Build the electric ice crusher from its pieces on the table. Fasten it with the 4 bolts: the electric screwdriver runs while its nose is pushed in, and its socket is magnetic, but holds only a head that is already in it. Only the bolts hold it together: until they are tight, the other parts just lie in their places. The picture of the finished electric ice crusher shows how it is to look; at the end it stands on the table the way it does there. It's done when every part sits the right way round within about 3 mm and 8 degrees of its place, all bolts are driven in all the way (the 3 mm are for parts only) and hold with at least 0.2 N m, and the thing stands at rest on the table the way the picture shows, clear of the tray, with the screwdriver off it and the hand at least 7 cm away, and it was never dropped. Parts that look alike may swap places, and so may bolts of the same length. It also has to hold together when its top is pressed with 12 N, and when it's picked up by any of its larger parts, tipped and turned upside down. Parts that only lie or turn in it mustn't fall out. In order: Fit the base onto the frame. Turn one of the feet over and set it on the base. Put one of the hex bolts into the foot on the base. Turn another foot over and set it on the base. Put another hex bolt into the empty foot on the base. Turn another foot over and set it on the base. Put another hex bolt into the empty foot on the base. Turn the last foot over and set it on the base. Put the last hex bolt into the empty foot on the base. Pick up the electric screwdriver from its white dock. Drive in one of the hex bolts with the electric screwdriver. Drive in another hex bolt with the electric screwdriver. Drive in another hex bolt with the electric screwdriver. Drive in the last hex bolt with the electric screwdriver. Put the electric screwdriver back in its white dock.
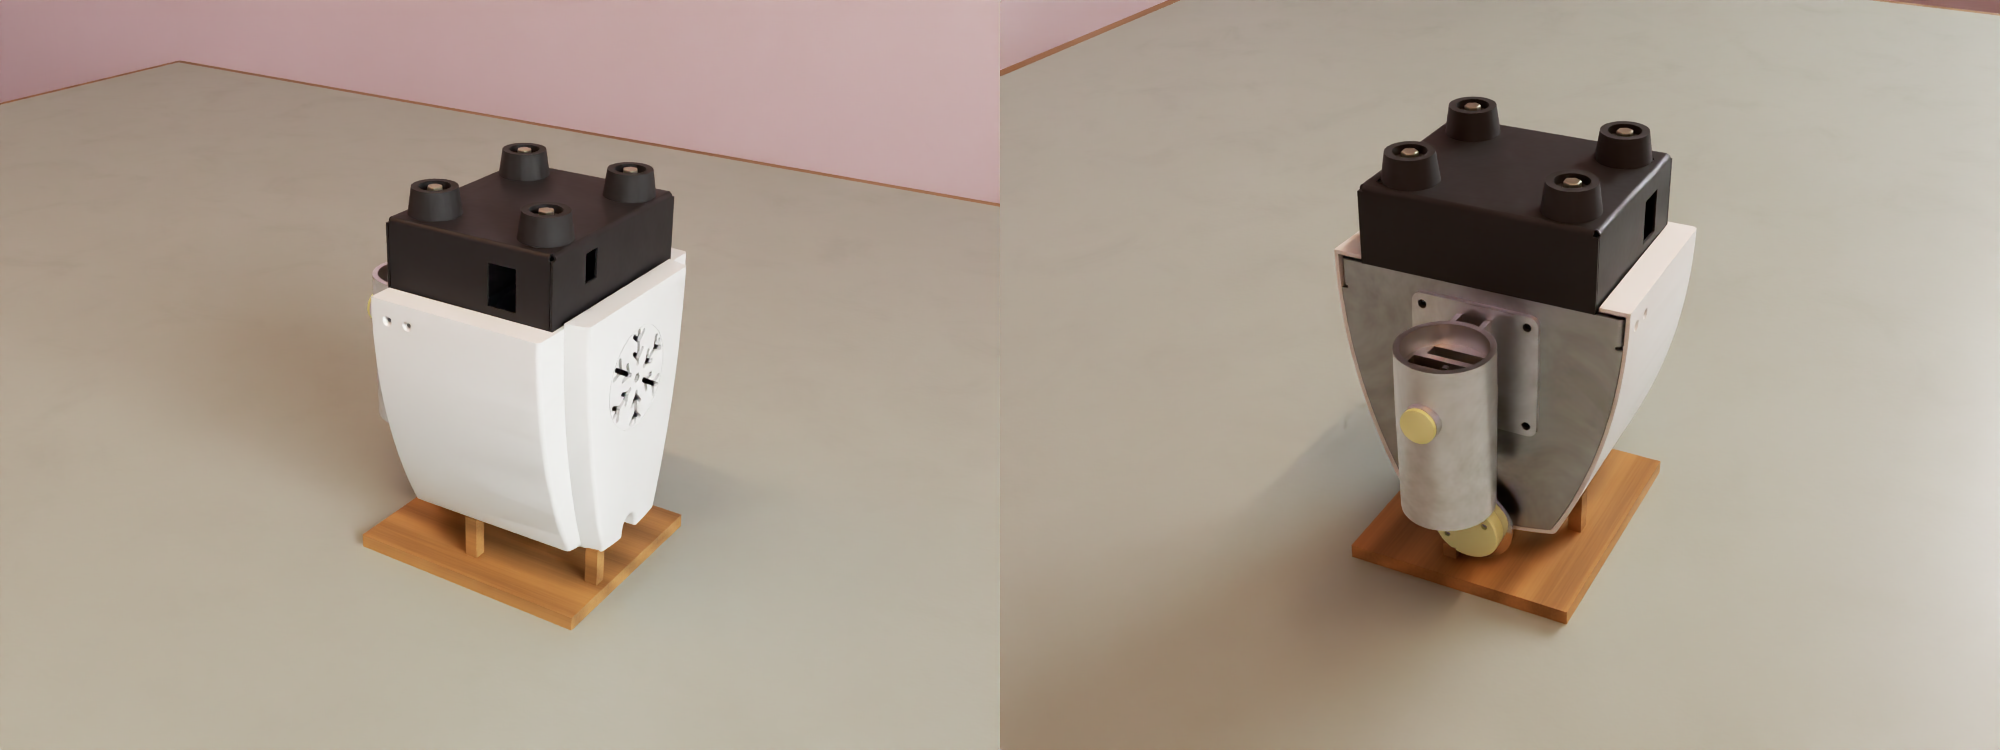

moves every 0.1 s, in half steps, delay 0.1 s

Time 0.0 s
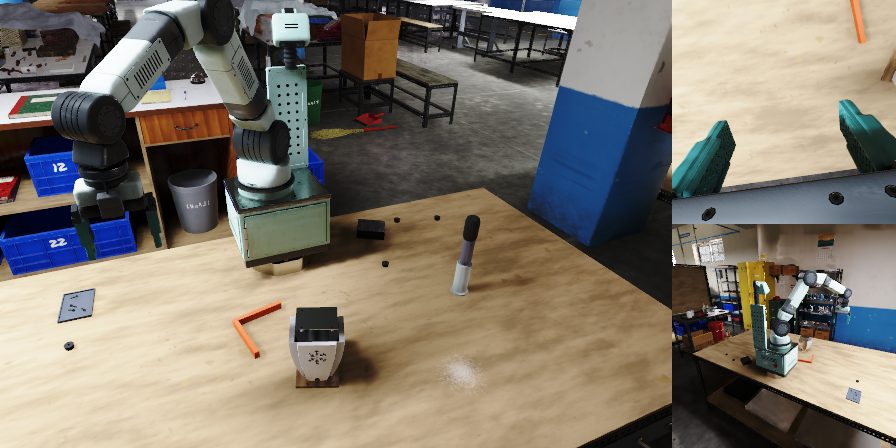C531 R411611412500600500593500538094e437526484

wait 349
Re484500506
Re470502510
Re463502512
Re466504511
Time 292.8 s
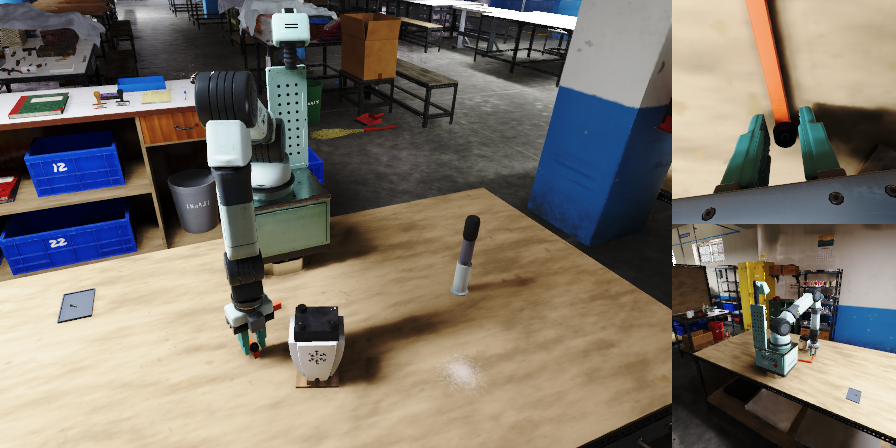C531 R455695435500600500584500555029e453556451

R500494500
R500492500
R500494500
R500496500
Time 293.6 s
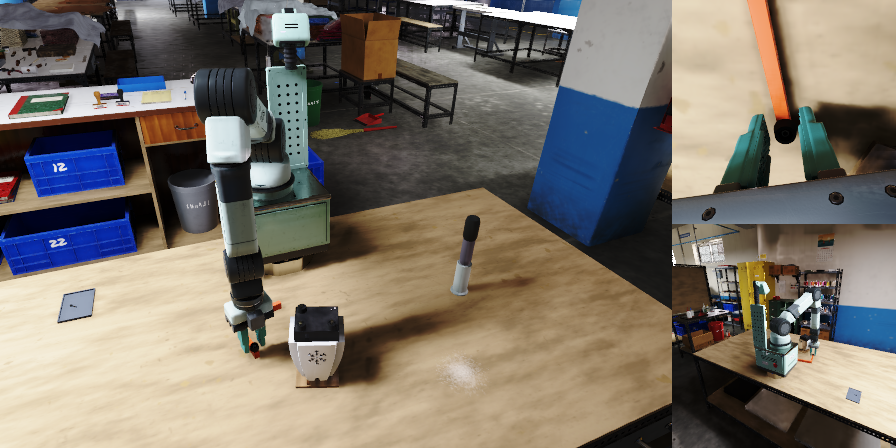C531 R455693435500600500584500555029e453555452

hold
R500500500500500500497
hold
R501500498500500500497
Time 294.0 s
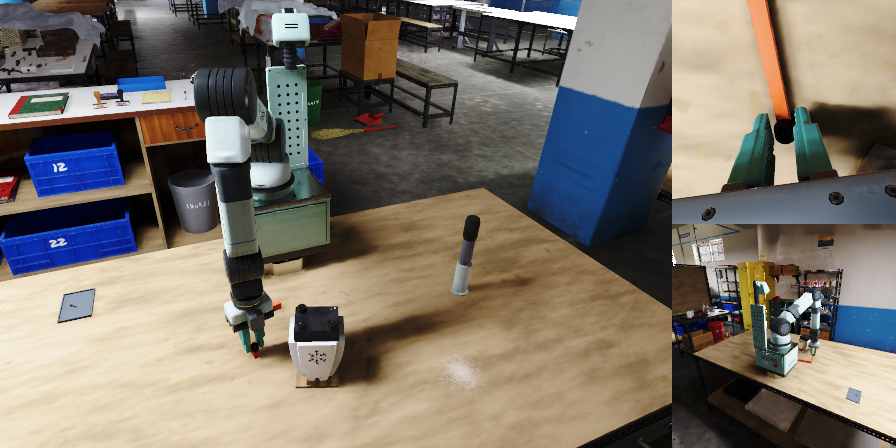C531 R455693435500600500584500555022e453555452

hold
hold
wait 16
R502496501
R502486501
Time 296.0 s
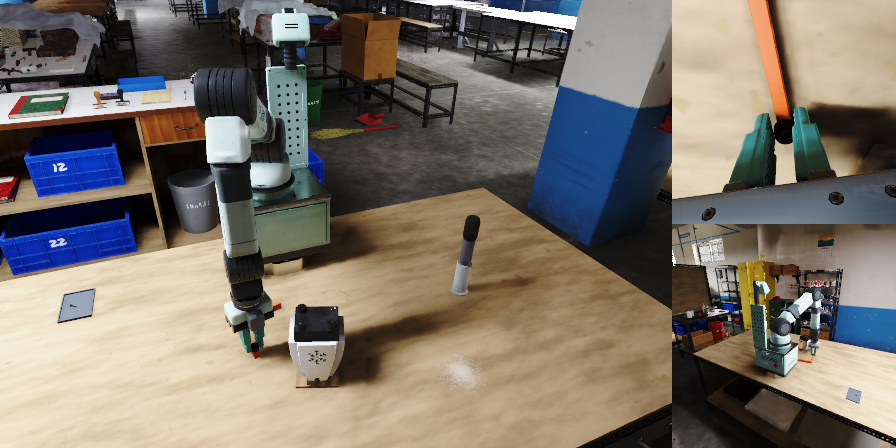C531 R455693435500600500584500555020e453555452

R504466501
R506444500
R513422498500498500500
R520410497500496500500
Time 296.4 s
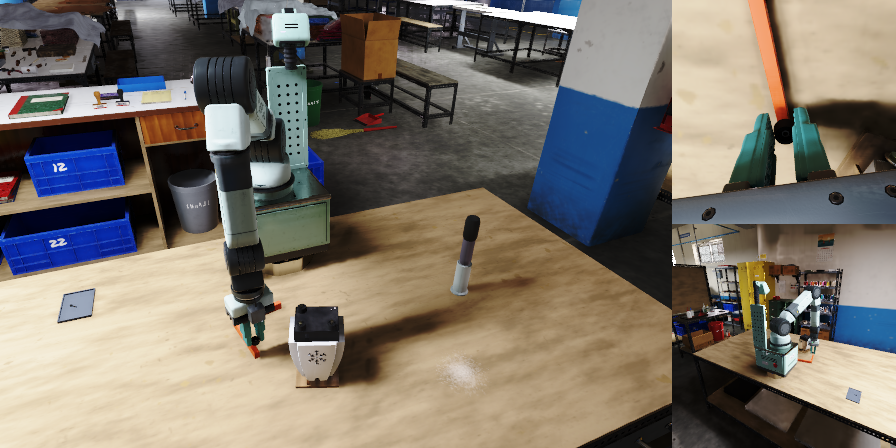C531 R456687435500600500584500555020e452549456

R528402498500496500500
R538402497500494500500
R549412496502492501500
R562420494502492501500
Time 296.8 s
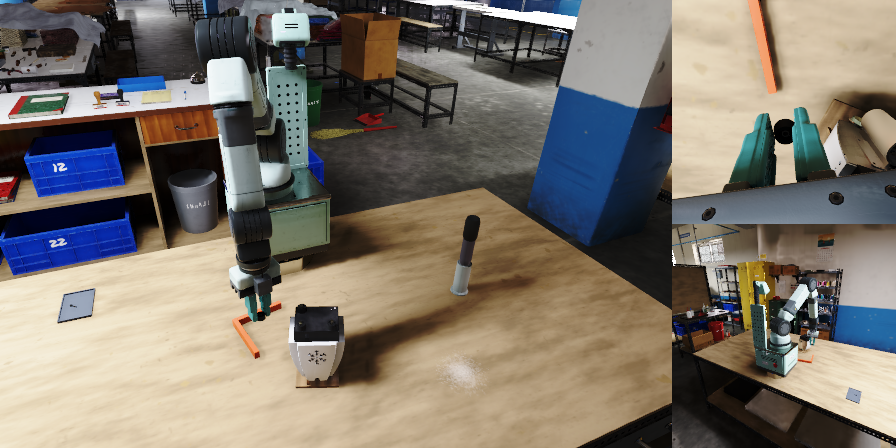C531 R462667434500600500582500557020e452535469

R576430491500492500500
R586446492501492498500
R592462492501492498500
R597472491500492500500
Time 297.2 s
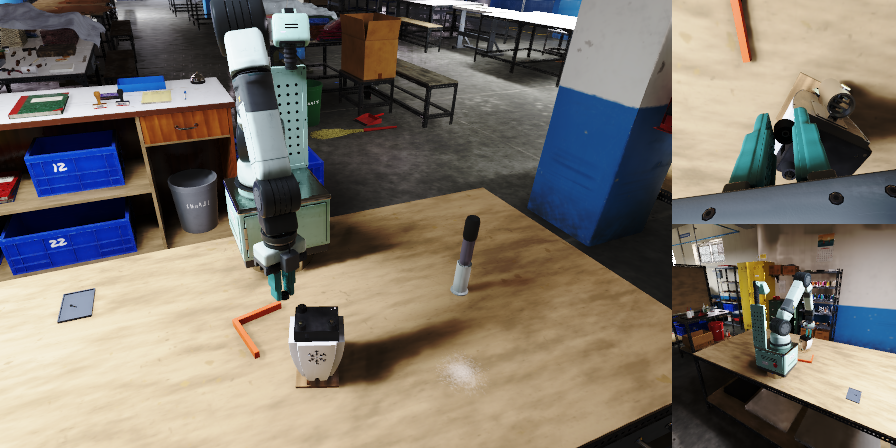C531 R477652433500600500578500562020e457528478

R590486491500494500500
R571502494500494500500
R554514495
R528520498500498500500
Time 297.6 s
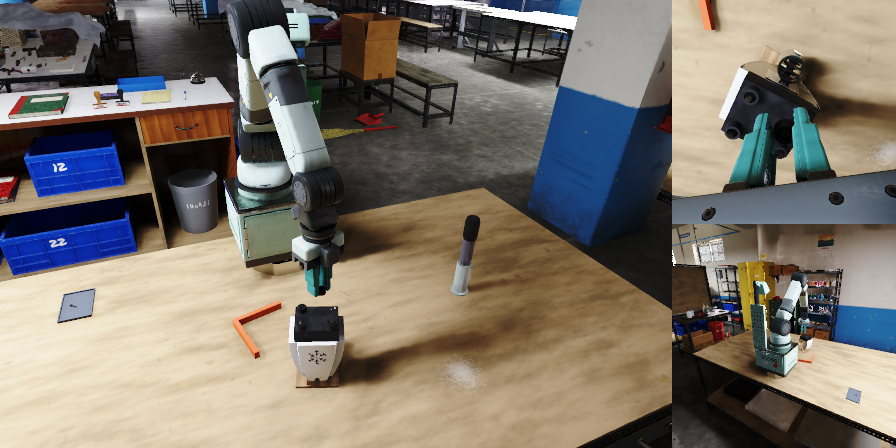C531 R495649431500600500575500566020e466529477

R513520500
R504514499
hold
hold
